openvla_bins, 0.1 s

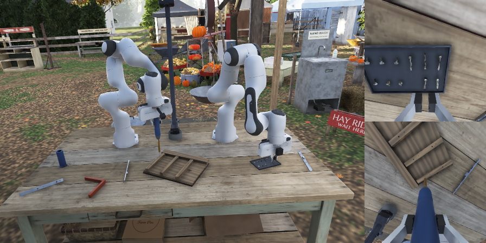R -149 5 1418, 5 92 38, -86 24 -46, 32. L 526 210 1412, 5 92 38, 95 -16 26, 9. Camera 798, -5 -92 -38

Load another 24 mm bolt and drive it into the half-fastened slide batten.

128 129 129 128 128 128 1 128 131 129 128 132 130 31
